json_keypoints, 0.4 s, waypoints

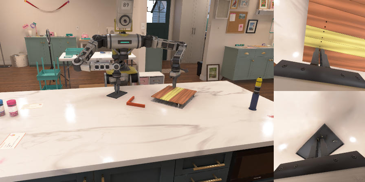R 316 -101 15, 0 0 -100, -21 98 0, 9. L 392 352 63, 0 0 -100, 69 -73 0, 6. Base. Camera 1789 -300 559, -91 22 -34, 23 97 2
{"right": {"points": [316.2, -101.0, 135.0, 319.1, -114.9, 15.0, 313.0, -86.2, 15.1]}, "left": {"points": [391.6, 352.3, 182.6, 400.7, 342.3, 62.6, 382.8, 361.3, 62.5]}, "base": [0.0, 0.0, 0.000]}

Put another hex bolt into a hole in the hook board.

{"right": {"points": [316.1, -101.1, 134.2, 319.4, -115.6, 14.1, 313.0, -85.5, 14.3]}, "left": {"points": [392.5, 352.8, 177.6, 399.5, 345.1, 57.6, 385.7, 359.6, 57.6]}, "base": [0.1, 0.0, 0.000]}
